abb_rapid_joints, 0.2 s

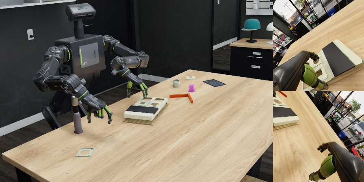R joints 69 50 -49 54 87 -70 -38, 617 -419 124, 1 0 -100, 84 54 1, 84, tips 15 -3 124, 24 96 125, 6 96 125, -10 40 66, -21 39 60. L joints 73 6 -78 92 32 -107 94, 515 -22 108, 5 3 -100, -93 -36 -6, 86, tips 15 4 125, 24 -97 126, 6 -97 125, -10 -40 66, -22 -39 59. Torso joints 340. Base. Camera 1667 -1333 731, -62 71 -32, 76 64 -6
T_ROB_R: MoveAbsJ [68.8,50.4,-49.3,54.1,87.1,-70.0,-38.2], vmax, fine, tool0;
T_ROB_R: g_MoveTo 84.2;
T_ROB_R: Set_thumb [14.9,-2.8,124.5];
T_ROB_R: Set_index [23.8,96.5,125.4];
T_ROB_R: Set_middle [6.4,96.4,125.2];
T_ROB_R: Set_ring [-10.1,40.4,65.7];
T_ROB_R: Set_little [-21.3,38.9,59.8];
T_ROB_L: MoveAbsJ [73.4,5.8,-78.3,92.1,32.3,-107.1,94.0], vmax, fine, tool0;
T_ROB_L: g_MoveTo 86.1;
T_ROB_L: Set_thumb [15.3,4.0,124.7];
T_ROB_L: Set_index [23.5,-97.1,125.5];
T_ROB_L: Set_middle [6.3,-97.0,125.4];
T_ROB_L: Set_ring [-9.6,-40.4,65.8];
T_ROB_L: Set_little [-21.6,-39.4,59.1];
Set_torso [340.4];
Set_base [0.0,0.0,0.0];

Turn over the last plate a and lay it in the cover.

T_ROB_R: MoveAbsJ [68.8,50.4,-49.3,54.2,87.1,-70.0,-38.0], vmax, fine, tool0;
T_ROB_R: g_MoveTo 84.7;
T_ROB_R: Set_thumb [15.0,-3.0,124.4];
T_ROB_R: Set_index [23.7,96.8,124.9];
T_ROB_R: Set_middle [6.3,96.6,125.2];
T_ROB_R: Set_ring [-10.1,40.5,66.0];
T_ROB_R: Set_little [-21.1,39.1,59.5];
T_ROB_L: MoveAbsJ [73.4,6.0,-78.3,92.2,32.3,-107.1,94.0], vmax, fine, tool0;
T_ROB_L: g_MoveTo 85.6;
T_ROB_L: Set_index [23.5,-97.1,125.6];
T_ROB_L: Set_middle [6.3,-97.2,125.4];
T_ROB_L: Set_ring [-9.6,-40.3,65.3];
T_ROB_L: Set_little [-21.4,-39.5,58.9];
Set_base [-1.7,-44.7,-0.1];
